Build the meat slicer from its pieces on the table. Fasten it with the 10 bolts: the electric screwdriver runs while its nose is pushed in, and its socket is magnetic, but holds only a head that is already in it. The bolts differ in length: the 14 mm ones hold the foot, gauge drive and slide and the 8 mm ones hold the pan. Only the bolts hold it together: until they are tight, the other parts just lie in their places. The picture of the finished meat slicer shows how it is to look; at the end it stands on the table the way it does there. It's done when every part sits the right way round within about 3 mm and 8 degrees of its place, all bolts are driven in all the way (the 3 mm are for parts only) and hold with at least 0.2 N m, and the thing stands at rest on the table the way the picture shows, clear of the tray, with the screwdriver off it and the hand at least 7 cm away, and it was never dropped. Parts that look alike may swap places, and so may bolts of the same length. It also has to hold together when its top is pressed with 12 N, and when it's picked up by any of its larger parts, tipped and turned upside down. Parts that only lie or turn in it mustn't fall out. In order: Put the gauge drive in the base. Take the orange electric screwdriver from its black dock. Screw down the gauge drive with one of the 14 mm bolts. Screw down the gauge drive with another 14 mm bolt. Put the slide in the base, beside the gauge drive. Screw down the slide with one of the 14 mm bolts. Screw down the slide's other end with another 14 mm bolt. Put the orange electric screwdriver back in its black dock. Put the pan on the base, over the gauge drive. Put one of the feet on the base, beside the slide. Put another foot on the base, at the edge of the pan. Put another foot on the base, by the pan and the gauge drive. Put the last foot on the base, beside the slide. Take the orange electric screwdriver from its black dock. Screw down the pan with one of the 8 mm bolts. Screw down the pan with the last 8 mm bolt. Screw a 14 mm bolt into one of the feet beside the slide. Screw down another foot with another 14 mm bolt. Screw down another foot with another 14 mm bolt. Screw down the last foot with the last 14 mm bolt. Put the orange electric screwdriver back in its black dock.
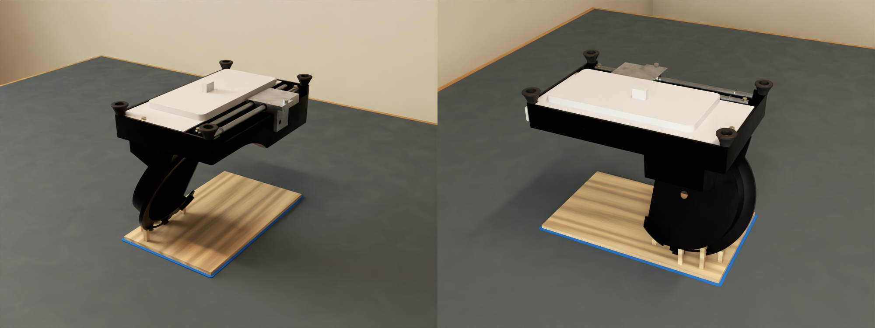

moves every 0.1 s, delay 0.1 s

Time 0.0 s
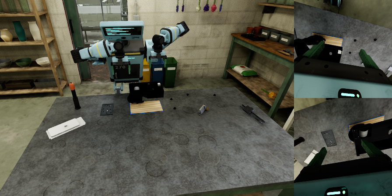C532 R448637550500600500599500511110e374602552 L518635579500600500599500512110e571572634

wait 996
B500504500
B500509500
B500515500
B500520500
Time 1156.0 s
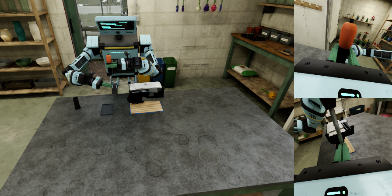C532 R431654535597523494494500400002e327655595 L425612534402499479479500598029e516654599

R500498500499500499500
hold
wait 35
R500497500
R500496500
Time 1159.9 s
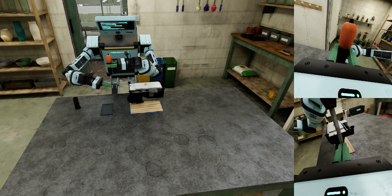C532 R431654535597522494494499400002e327655595 L425612534402499479479500598029e516654599

R500496500
R500496501
hold
hold
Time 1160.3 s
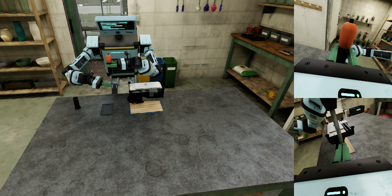C532 R431653535597523494494499400000e327655595 L425612534402499479479500598029e516653599

hold
hold
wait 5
R500499500
R500501500
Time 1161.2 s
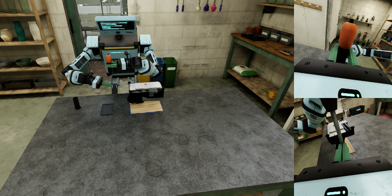C532 R431653535597523494494499400002e327655595 L425612534402499479479500598029e516653599

R500502500500500499515
R501502501500500500510
R501503501 L500499500500500500500
hold
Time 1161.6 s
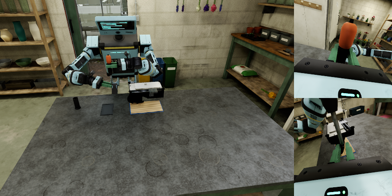C532 R431654535597522494494499400017e327655595 L425613534402499479479500598029e517654599

R499504500
R497504500
R494504500
R491505500
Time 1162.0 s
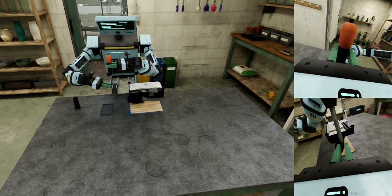C532 R430655535597522494494499400012e327656596 L425613534402499479479500598029e516653599

R490506500
R490504500
R491502500
hold
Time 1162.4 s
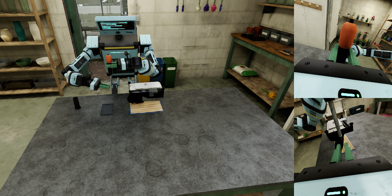C532 R426657535597522494494499400012e325657597 L425613534402499479479500598029e516653599

hold
hold
hold
hold
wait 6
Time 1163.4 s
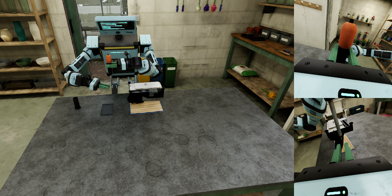C532 R425657535597522494494499400012e324657598 L425613534402499479479500598029e516653599

hold
hold
hold
hold
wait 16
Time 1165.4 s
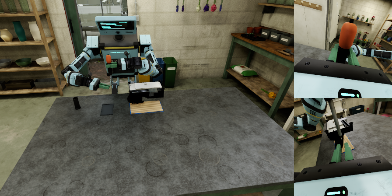C532 R425657535597522494494499400012e324657598 L425613534402499479479500598029e516653599

hold
hold
hold
hold
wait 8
